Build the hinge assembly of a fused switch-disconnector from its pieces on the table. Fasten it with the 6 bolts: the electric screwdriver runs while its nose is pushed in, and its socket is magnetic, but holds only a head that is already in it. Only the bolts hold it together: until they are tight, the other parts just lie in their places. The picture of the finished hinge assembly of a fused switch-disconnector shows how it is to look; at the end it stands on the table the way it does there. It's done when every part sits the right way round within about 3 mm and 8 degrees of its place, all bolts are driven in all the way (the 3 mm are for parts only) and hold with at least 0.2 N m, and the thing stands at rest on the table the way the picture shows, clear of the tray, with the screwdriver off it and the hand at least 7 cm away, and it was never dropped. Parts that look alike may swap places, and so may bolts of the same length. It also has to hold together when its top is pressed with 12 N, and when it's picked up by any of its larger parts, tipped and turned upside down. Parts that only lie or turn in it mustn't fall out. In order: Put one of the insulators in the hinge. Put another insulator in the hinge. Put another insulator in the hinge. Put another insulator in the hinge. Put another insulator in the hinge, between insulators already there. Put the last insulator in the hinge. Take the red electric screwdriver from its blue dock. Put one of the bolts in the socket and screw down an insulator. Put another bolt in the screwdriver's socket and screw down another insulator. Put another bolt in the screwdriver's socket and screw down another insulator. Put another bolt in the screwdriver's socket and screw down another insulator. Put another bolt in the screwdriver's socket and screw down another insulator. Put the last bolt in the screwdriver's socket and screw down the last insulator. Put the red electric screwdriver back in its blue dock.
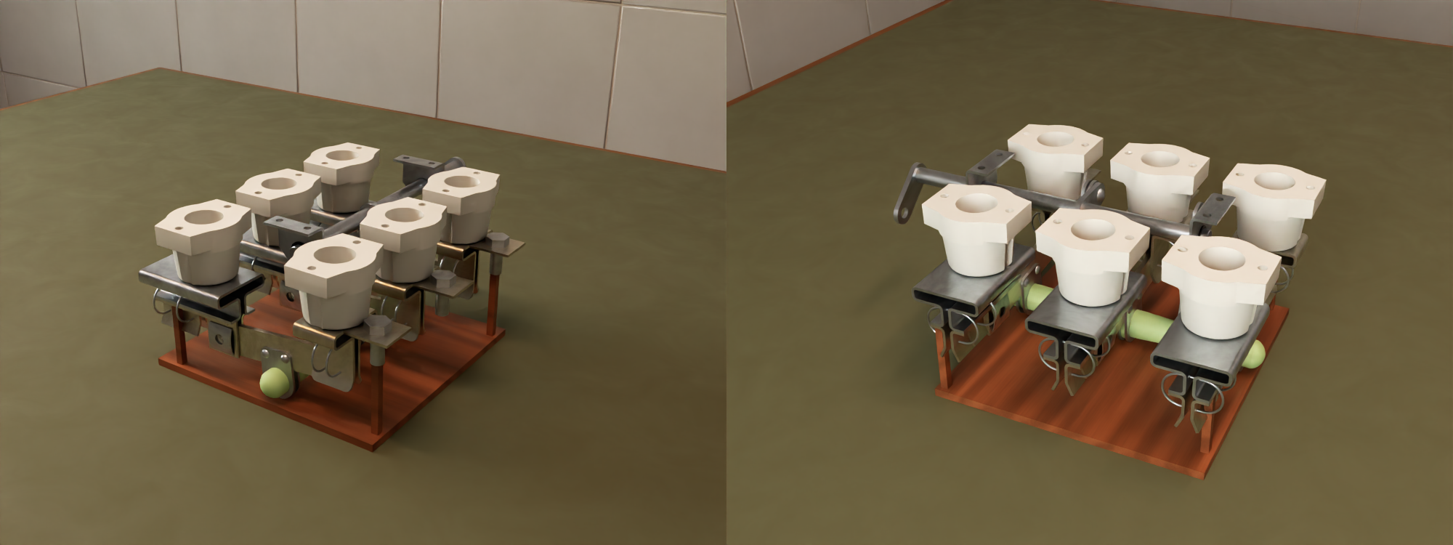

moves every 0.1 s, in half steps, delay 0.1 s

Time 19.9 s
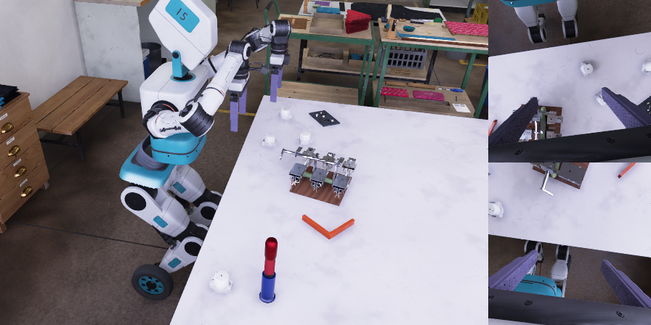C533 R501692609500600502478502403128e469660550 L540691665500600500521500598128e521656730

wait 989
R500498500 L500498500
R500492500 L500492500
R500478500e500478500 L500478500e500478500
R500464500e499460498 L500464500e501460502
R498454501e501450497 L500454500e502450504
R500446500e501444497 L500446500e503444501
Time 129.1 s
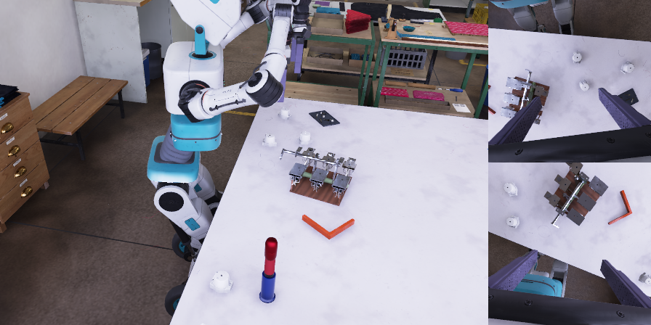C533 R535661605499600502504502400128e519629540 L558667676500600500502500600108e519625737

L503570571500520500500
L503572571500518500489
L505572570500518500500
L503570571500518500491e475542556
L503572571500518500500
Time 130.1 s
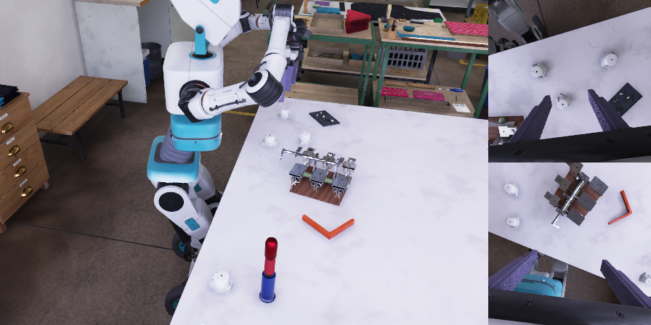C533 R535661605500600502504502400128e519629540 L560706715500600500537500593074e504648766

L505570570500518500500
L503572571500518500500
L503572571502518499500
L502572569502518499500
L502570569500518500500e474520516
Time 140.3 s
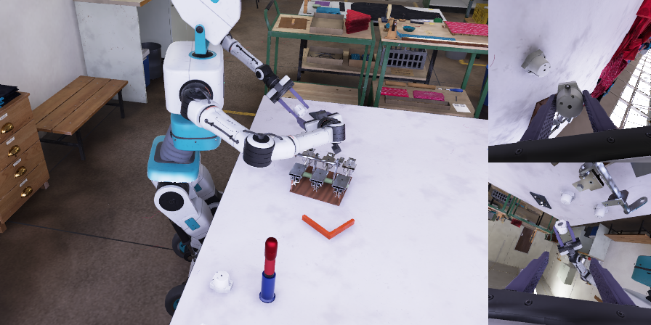C533 R572698628485521597403515482083e518675527 L575723689565540435565428522052e478669780

R533526516530506536500 L508460417485530458500
R526522511522504529500 L506460418485530458500
R517514507514502518500 L503464419485530458500
R507506505506502508500 L501462420484530457500
R503502501502502504500 L501462420484530457500
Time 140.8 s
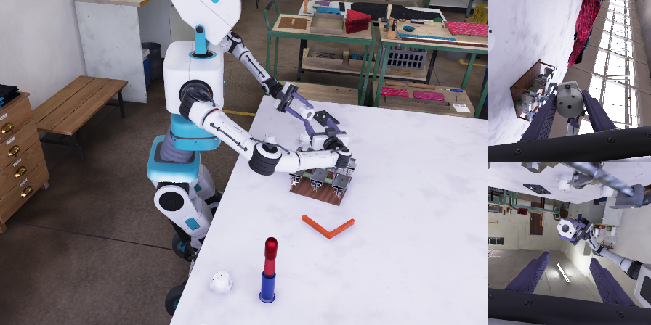C533 R578703631486499599401496486083e522685535 L576713667552505415537409518052e495675773

R500500500 L502462422487530457500
L500464423487530459500
L496468428487528462500
L496472437487524466500
L498478454491516475500
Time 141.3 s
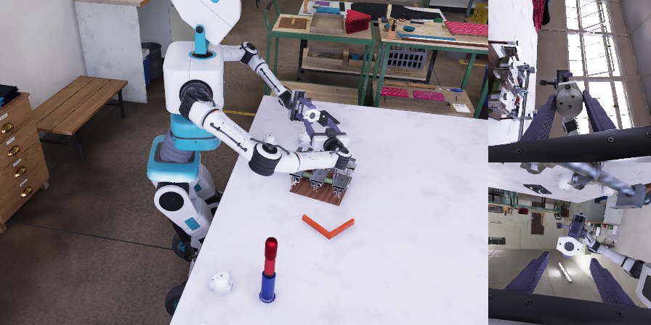C533 R578703631486499599401495486083e522685535 L576704647523479405507403524052e513683757

L498486471496510484500
L500492487498506492500
L502498495498502496500
hold
hold
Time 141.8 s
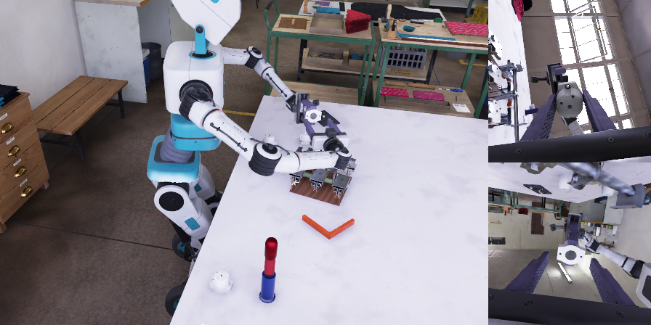C533 R578703631486499599401495486083e522685535 L576702643516475405500403526052e517685753

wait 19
R499500503
R497500511
R494500523
R494498535
R492498540500498500500
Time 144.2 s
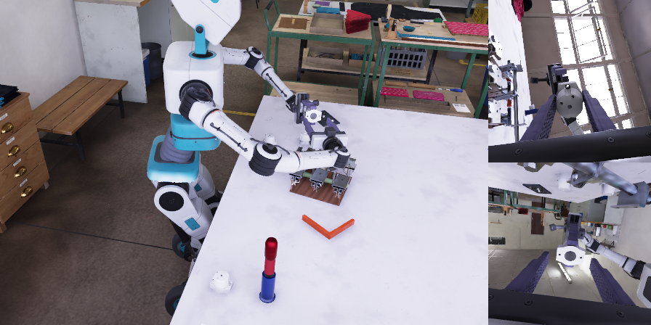C533 R577703635486499599401495486083e522686536 L576702643517475405500403526052e517685753

R491500543
R493500538
R493500526
R496500514
hold
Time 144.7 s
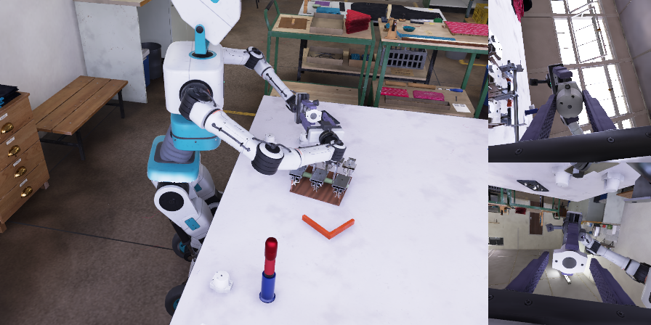C533 R575702644485499599401495485083e524687539 L576702643517475405500403526052e517685753

R501500502
R500500500498500501460
R500500500498500501460
R500500500500500500460
hold
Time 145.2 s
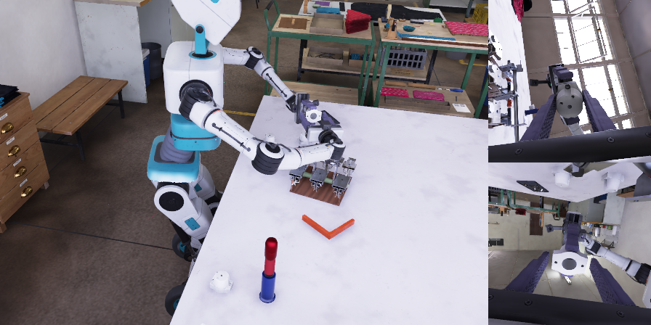C533 R575703645485500599401495485083e524687539 L576702643517475405500403526052e517685753

R500498500500500500460
R500498500500500500490
R500500500500500500490
R500500500500500500490
hold
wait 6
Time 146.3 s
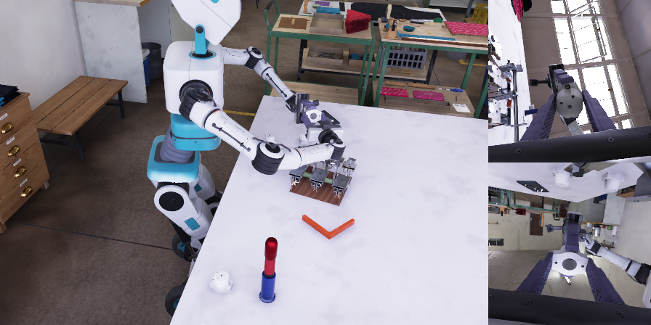C533 R575703645485500599401495485063e524687539 L576702643517474405500403526052e517685753

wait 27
L498500501500500500522
hold
L500500500
hold
hold
hold
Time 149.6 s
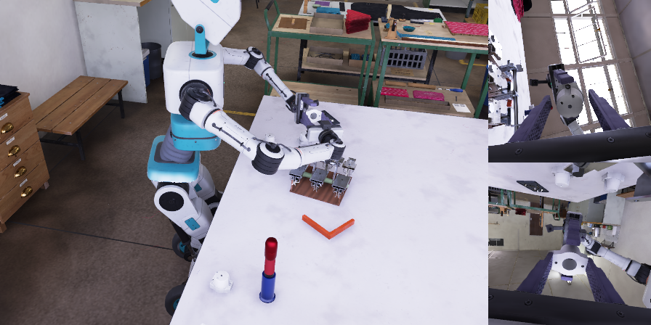C533 R575702645485500599401495485063e524687539 L576702643517474405500403526074e517685753

R499500498 L499500503
R502500495 L499502507
R502500487e500492496 L499504514
R504500478 L497508529
R507500467497502499500 L495510541
R513504457489504501500 L493512547504500498500e486488521
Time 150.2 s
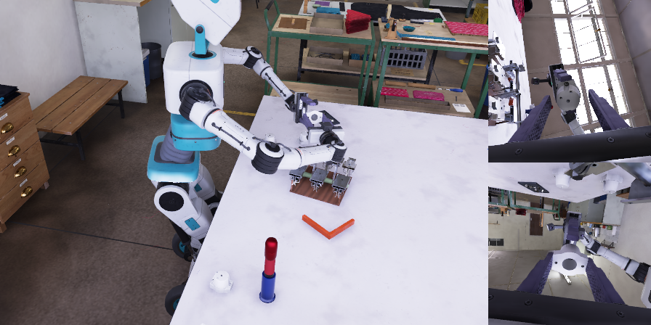C533 R576703640486501599401495486063e523685537 L575704649517474405500403526074e514685756

R517508450480508504500 L494512548506500494500
R521514446469512505500 L496510540510498485500
R526518446460514505500 L497508533517496477500
R529522444454514504500 L499506523527494470500
R529522439453516505500 L502504517532494463500
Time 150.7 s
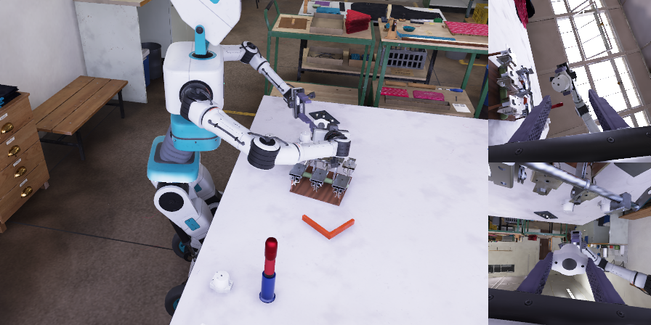C533 R582706625496531595401489500063e520673529 L574707659517486402484402511074e510679762

R530522437451518506500e493432488 L505504513535498459500
R532522436451518506500 L505506513535500459500
R530520437451518506500 L505506513535500459500
R529520435449518506500 L504510516538502460500
R529516435449518506500 L504508516538506460500
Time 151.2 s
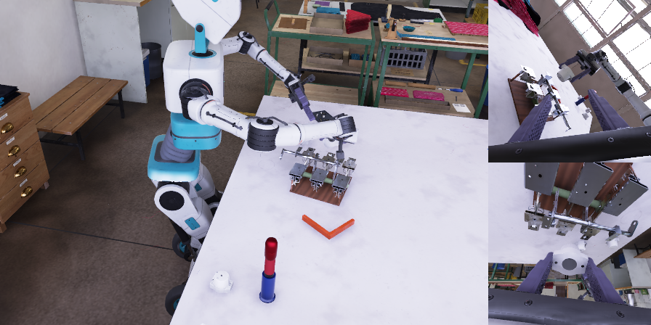C533 R590712608508570571403488522063e519657528 L575708663517513402448417480074e507669766

R528518433451518506500 L504510516535510459500
R526518434453518505500e516450530 L504514516536512461500
R525518435454516506500 L504516516536514461500e503460496
R520518444460514505500 L502516517535516463500
R517526455470512502500 L502516517535520463500
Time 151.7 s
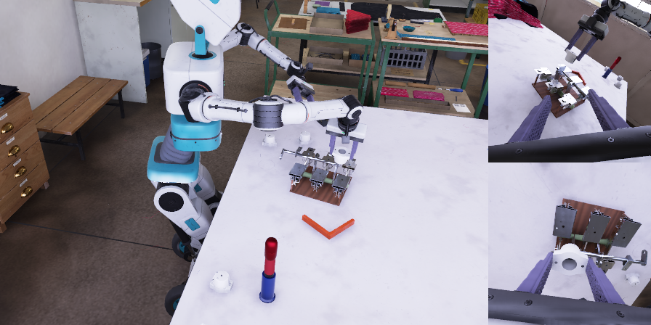C533 R597717591512594533409497540063e524646536 L576712667516539409419453466074e506659766

R509538470480508501500 L502518517535522463500
R503544485489504501500 L503520519536522465500
R501542497 L503522519535526468500
R501536502 L503522519533528469500
R500528500 L504522520533530469500
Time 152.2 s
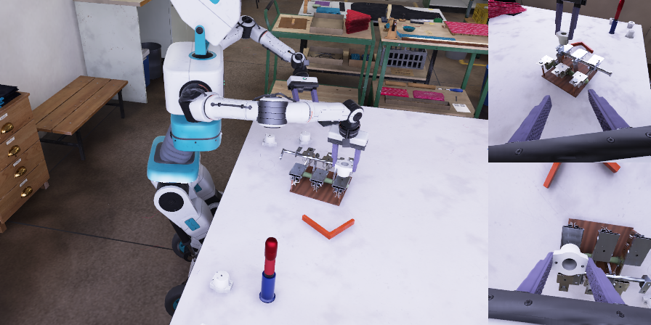C533 R599728587512597523410500544063e526648539 L577718673513562423403492478074e509651763

R500516500 L503524519534530471500
L503526519535532472500
R500502500 L501526520534536475500
L502528521533536476500
L502530521532538479500
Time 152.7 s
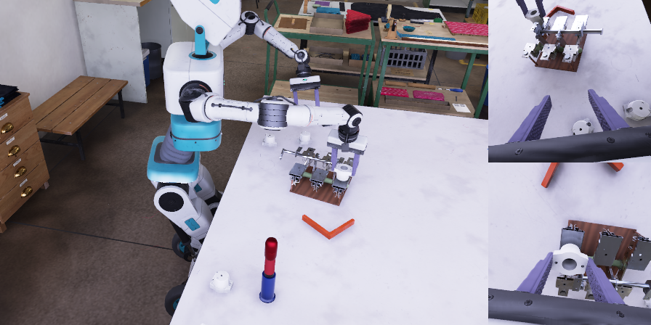C533 R599730587512596523410501544063e526649539 L578725679510581442403520512074e513645757

L504530520533540480500e521496475
L504530520532540483500e523506479
L502532521531540486500
L502534521531542486500
L502534521532544488500
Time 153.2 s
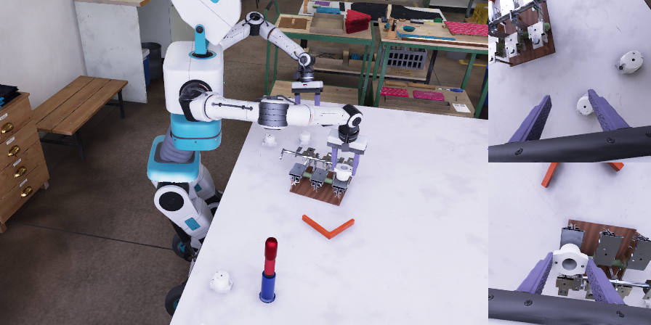C533 R599730587512596523410501544063e526648539 L578734685505594466420524555074e519644750

L503534523532544492500
L501536524529544496500
L500536522528544497500
L501532520526540498500e521520471
L504528516522534500500
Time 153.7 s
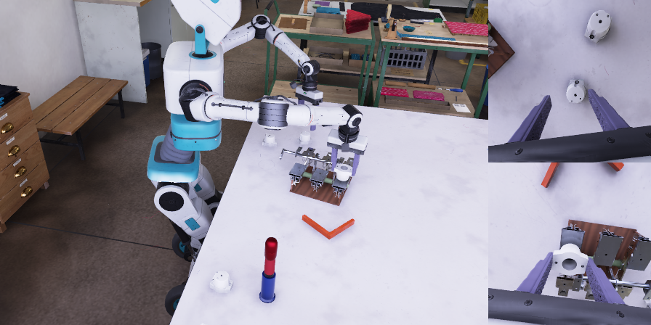C533 R599730587512596523410501544063e526649539 L579743691501600491451508587074e526646741

L501520511516524501500
L501510506509514500500
L500506504504508500500
hold
hold
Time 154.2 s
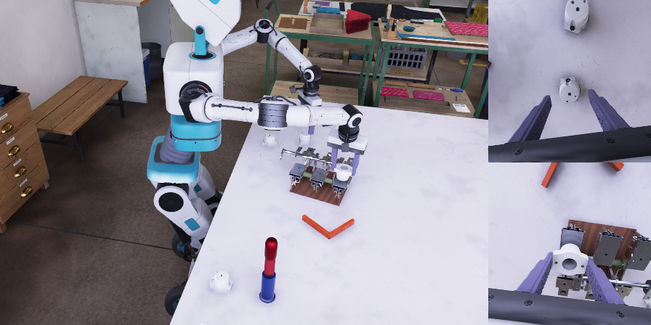C533 R599730587512596524410501544063e526649539 L580746693500600500463500593074e528648738

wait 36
R500500500 L500502500
R500504500 L500510500
R500508500 L500520500
R502508499 L500534500
R502506499 L500544500
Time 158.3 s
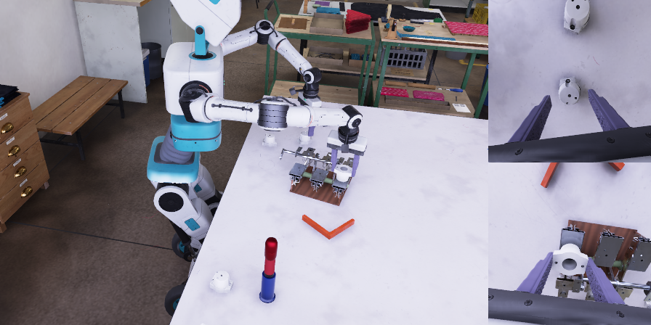C533 R599731587512596523410500544063e527650539 L580751693500600500463500593074e529650737

L497548499
R499502503 L499544498
R496500502 L500532500e504530503
R497500499 L500520500
L501510502
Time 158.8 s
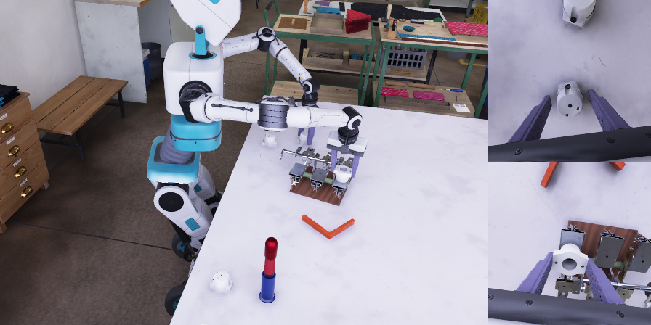C533 R599732587512596523410501544063e526649539 L579761693500600500463500593074e530658737

R501502497
R501504497
R500504500
R500504500 L500500500500500500460
L500500500500500500460
L500500500500500500460
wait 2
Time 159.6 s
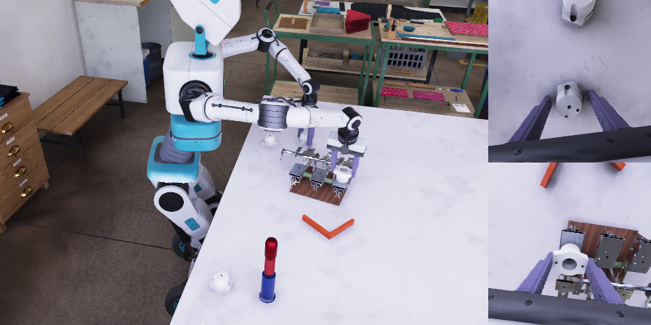C533 R599732587512596524410501544063e527650539 L579761693500600500463500593074e530658737

hold
L500500500500500500460
L500500500500500500490
L500500500500500500490
L500500500500500500490
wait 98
R500504500500498500514
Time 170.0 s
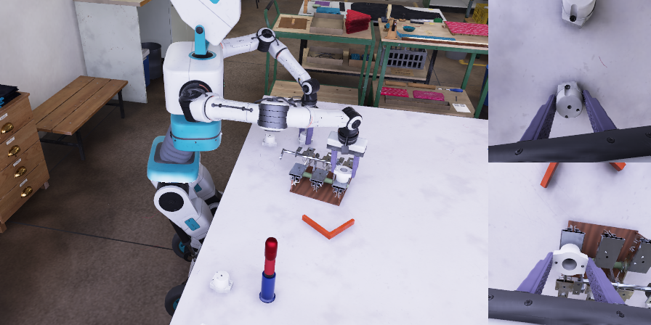C533 R599732587512596523410501544063e527650539 L579761693500600500463500593053e530658737

R500504500500498500509
hold
hold
hold
hold
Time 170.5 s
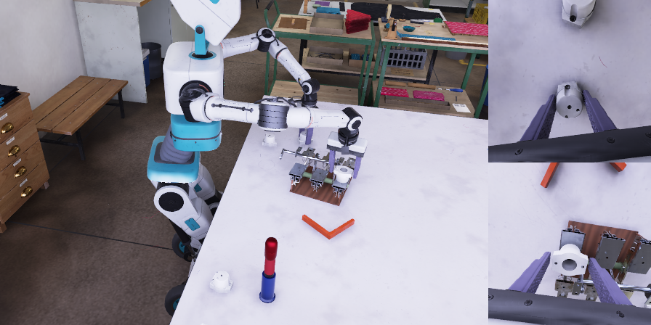C533 R599732587512596524410501543073e527650539 L579761693500600500463500593053e530658737

hold
hold
R500498500 L502498499
R500494500 L502492499
R500486500 L499482498
R500472500 L498468496498498501500
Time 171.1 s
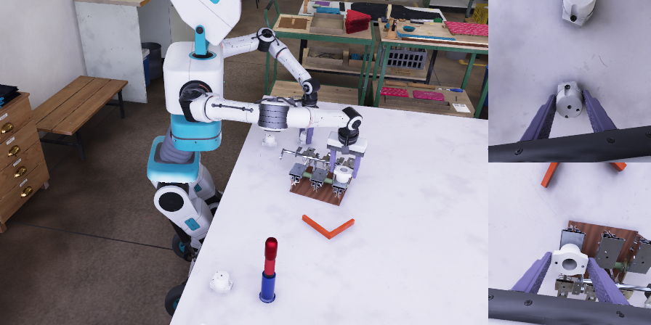C533 R599731587512596524410501543072e526650539 L579759692500600500463500593053e530657737

R500458500 L496454493496498500500
R496444502503500501500e490472498 L488446477488500502500
R490436507507500501505 L479442461477498503500
R476438515517500502500 L467442443465498503500
R459448521529500503500 L459440427454496502500
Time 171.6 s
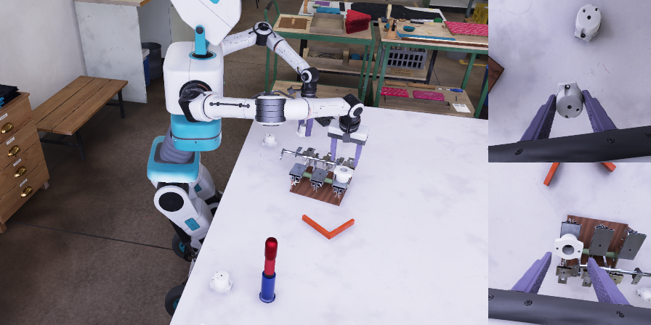C533 R596716589511595530410497543072e523644536 L575745684499598483462516591053e525652745

R439464530541498505500 L453442416450496504500
R427476538550496505509 L452442413448496505500
R424482540555498505500 L453442412446496504500
R422482541557498506511 L452440414446496504500e468534542
R419482540557496506500 L452438417446496504500
